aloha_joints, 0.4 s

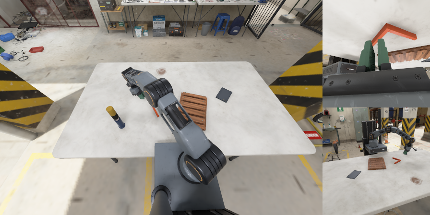R joints -35 62 55 -8 84 156, 525 290 108, -21 -32 -92, 88 -48 -3, 10. Torso joints 478. Base. Camera 13 165 733, 55 -2 -84, -3 -100 0
[-0.608, 1.075, 0.955, -0.137, 1.466, 2.715, 0.11, 0.478, 0.000, 0.000, 0.000]

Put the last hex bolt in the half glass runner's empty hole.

[-0.551, 1.065, 0.973, -0.140, 1.454, 2.718, 0.11, 0.478, 0.007, 0.000, 0.007]
